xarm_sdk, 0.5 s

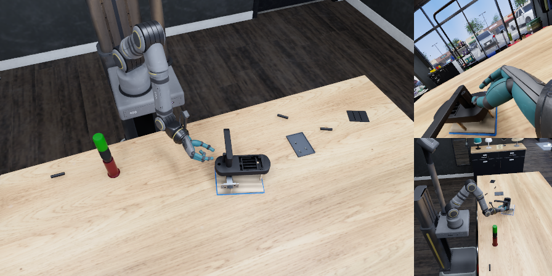R 529 177 882, 44 86 -25, 89 -46 0, 13, tips 13 21 104, 13 57 106, 6 37 63. Base. Camera 1125 -62 1789, -58 22 -79, 35 94 0
arm.set_servo_cartesian([528.6, 176.9, 882.4, 179.3, -75.3, 63.4])
arm.set_gripper_position(137)
arm.move_thumb(12.7, 21.2, 104.3)
arm.move_index(12.6, 57.0, 105.6)
arm.move_middle(5.6, 36.5, 62.7)
base.move(0.0, 0.0, 0.0)

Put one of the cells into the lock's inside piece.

arm.set_servo_cartesian([533.3, 187.1, 879.2, 179.2, -75.2, 63.5])
arm.set_gripper_position(133)
arm.move_thumb(12.9, 21.3, 104.1)
arm.move_index(12.5, 56.8, 104.9)
arm.move_middle(5.5, 36.6, 62.9)
base.move(0.1, 0.2, 0.0)
